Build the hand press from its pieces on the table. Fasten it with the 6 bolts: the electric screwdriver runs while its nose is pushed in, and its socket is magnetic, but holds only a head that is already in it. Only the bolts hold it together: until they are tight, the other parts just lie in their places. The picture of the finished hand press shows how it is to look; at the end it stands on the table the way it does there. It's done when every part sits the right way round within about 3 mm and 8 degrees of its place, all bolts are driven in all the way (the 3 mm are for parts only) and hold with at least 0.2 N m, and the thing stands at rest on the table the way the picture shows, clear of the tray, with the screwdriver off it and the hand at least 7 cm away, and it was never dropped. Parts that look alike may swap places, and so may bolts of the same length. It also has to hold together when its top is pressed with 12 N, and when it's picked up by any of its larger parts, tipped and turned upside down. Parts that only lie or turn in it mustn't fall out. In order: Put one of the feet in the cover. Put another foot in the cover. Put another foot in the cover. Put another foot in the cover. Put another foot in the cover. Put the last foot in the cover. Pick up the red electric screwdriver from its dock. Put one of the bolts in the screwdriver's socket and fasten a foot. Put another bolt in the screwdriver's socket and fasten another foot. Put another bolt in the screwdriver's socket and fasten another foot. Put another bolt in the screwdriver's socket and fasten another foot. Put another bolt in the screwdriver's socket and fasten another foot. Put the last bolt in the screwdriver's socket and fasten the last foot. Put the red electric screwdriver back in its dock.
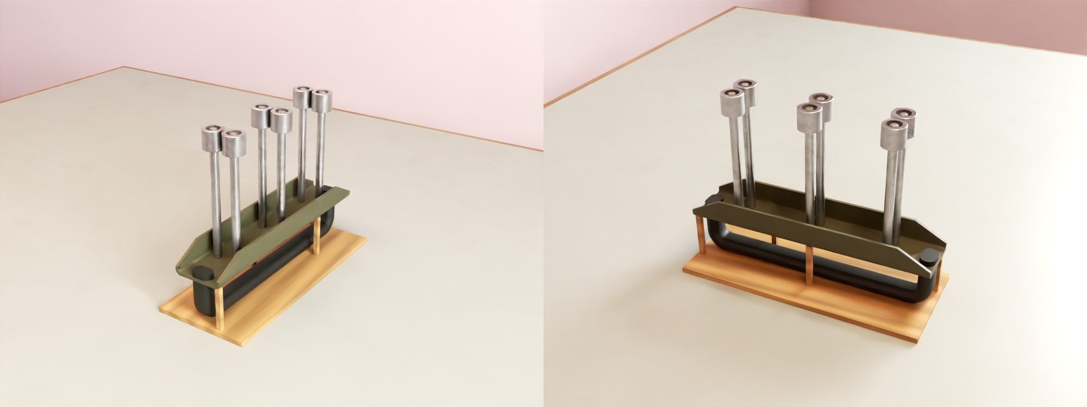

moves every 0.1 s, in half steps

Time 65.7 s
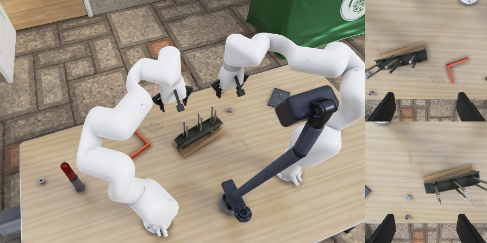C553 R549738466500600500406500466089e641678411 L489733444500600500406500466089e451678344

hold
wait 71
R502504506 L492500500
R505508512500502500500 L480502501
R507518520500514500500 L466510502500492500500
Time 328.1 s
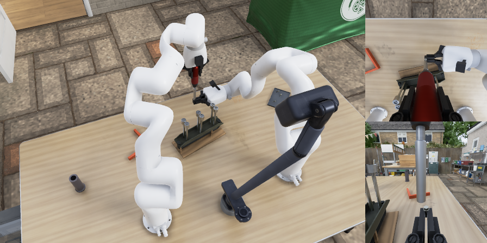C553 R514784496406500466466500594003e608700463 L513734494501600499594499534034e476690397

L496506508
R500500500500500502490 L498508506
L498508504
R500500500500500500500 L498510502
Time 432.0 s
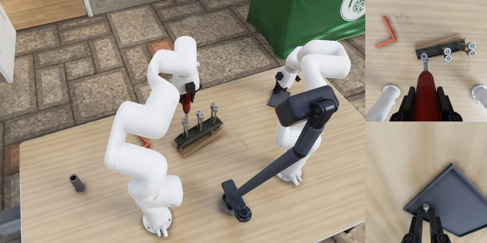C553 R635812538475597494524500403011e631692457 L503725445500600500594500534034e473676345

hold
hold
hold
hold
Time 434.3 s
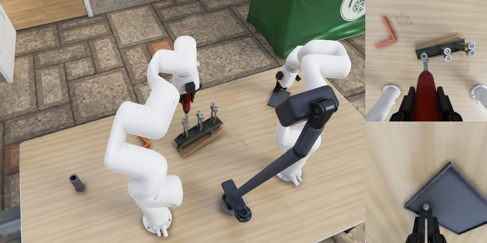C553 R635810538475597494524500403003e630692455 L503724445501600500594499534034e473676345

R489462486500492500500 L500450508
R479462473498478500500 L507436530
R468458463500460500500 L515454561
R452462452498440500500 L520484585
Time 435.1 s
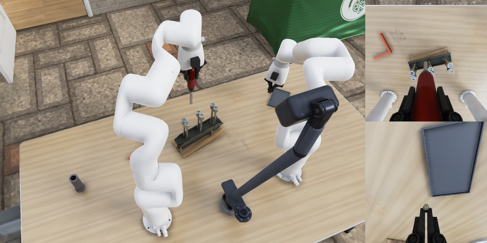C553 R618795521486597479586501448003e625682441 L509717473501600499594500534034e473680378

R440478459498412498500 L524540589
R442482465506416498500 L520546579
R442484469516418499500 L515552567
R443486473524420503500 L510548548
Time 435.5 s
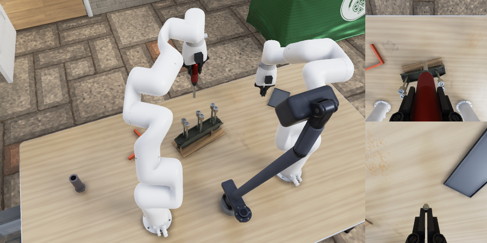C553 R605791513502598480599501510003e621679432 L513727490501600499594500534034e476689395

R439484475530420509500 L505536524
R439486475533418516500 L502518508
R437488477531420521500
R435490477529422527500
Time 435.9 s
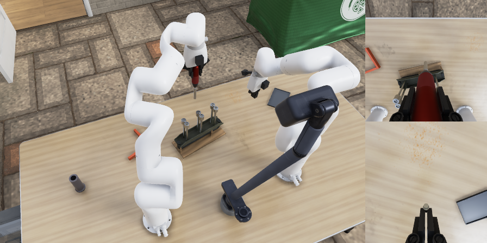C553 R594788508499600500580501560003e620676416 L514733493501600499594500534034e476690397

R431488477528420535500
R433488479522424541500
R433490481516430543500
R429492481510430548500
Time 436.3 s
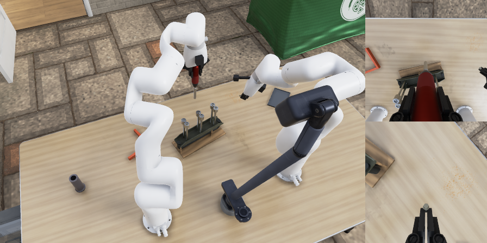C553 R577785502466593509526501596003e622676410 L514733493501600499594499534034e476690397

R425492482504430552500
R419488484499434556500
R421488488493442554500
R423490490489456553500
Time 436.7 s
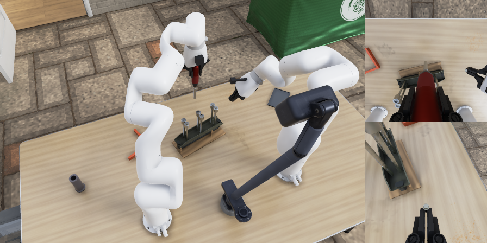C553 R560783498435574484477501597003e619677423 L514733493501600499594499534034e476690397

R424492492487474553500
R416492492483490555500
R404494495479498559500
R396496499477502559500
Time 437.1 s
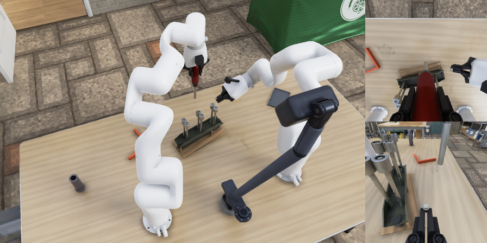C553 R542782495415541468465500594003e614683440 L514733493501600499594499534034e476690397

R394498503479502557500
R402502505482502549500 L500498500
R414508506484502539500
R434512507489504525500
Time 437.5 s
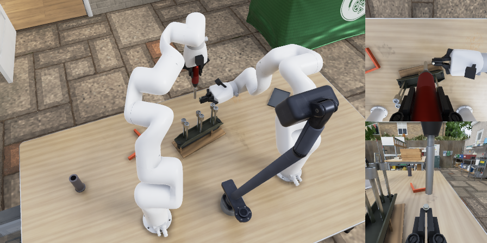C553 R521782495406505465465500594003e608695458 L514733493501600499594499534034e476690397

R454514504495502512500
R472512501498502504506
R488506501
R496502500
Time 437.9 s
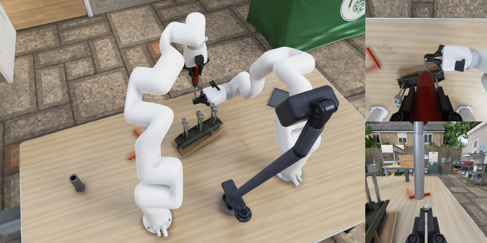C553 R514785496406500466466500594003e605699462 L514733493501600499594499534034e476690397

hold
hold
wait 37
R500500500500500500509 L500498502
L500502506
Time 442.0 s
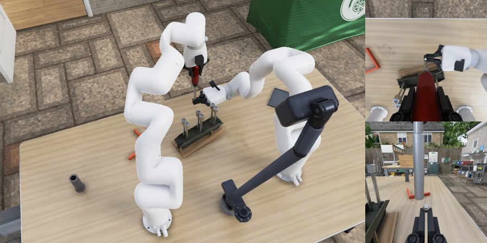C553 R514785496406500466466500594003e605699461 L514733493501600499594499534034e476690397

L500506510
L503510512
L502508510
L500510504
